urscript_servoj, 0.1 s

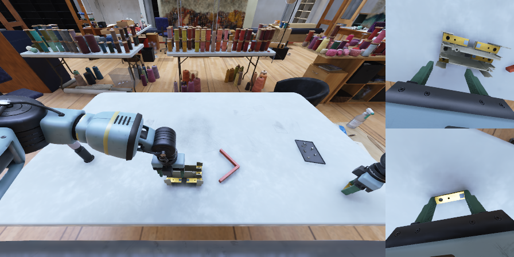R joints 97 75 -112 56 109 -57 -53, 391 -697 12, 0 0 -100, -49 87 0, 67. L joints 114 24 -114 109 -97 68 -96, 417 87 88, 0 1 -100, -2 -100 -1, 76. Torso joints 444. Base. Head 0 45. Camera 173 1 599, 71 0 -71, 0 -100 0
servoj([1.6891, 1.3051, -1.9616, 0.9790, 1.9037, -1.0003, -0.9225]) # right
rq_move(99) # right
servoj([1.9843, 0.4266, -1.9823, 1.9056, -1.6883, 1.1916, -1.6675]) # left
rq_move(78) # left
set_torso([0.444])
set_base([0.000, 0.000, 0.0000])
set_head([-0.0007, 0.7867])

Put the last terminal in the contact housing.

servoj([1.7063, 1.3212, -1.9596, 1.0097, 1.8791, -1.0082, -0.9050]) # right
rq_move(122) # right
servoj([2.0451, 0.4784, -1.9408, 1.9402, -1.6167, 1.2414, -1.6960]) # left
rq_move(85) # left
set_head([-0.0021, 0.7867])
